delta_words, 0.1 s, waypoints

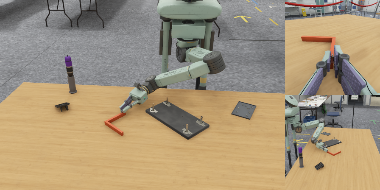R -104 755 1172, -63 26 -73, -76 0 66, 6. Base. Camera 788, 0 50 87, 100 1 0

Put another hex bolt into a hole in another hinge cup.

R right 1 tipaway 0 close 6 B500500500
